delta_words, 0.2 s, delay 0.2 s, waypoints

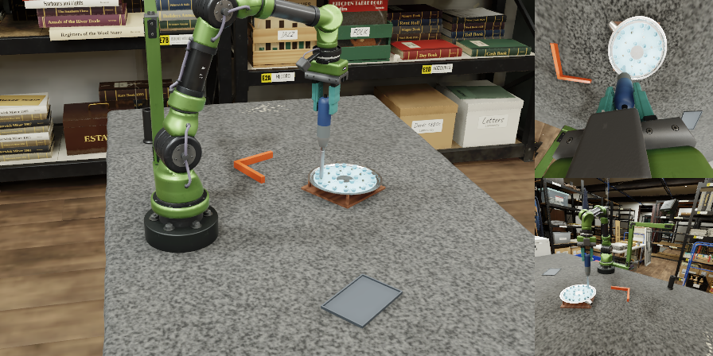R 150 539 1558, 3 100 4, 84 0 -54, 34. Camera 1534, 0 43 90, 100 -1 0

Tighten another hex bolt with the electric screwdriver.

R left 1 down 9 tipaway 0 close 34
